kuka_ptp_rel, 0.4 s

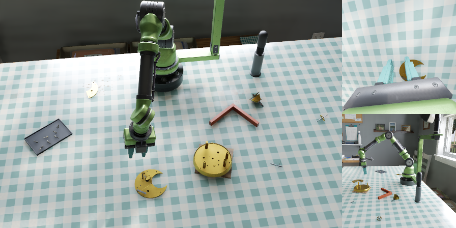R joints 13 34 0 92 -30 69 -31, 428 -128 845, -11 -14 -98, -10 99 -13, 32. Camera 1229 -98 1974, -64 7 -76, 11 99 0

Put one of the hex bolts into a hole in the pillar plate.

PTP_REL {A1 9.11, A2 2.57, A3 -0.53, A4 -3.52, A5 -3.90, A6 0.88, A7 -21.50}
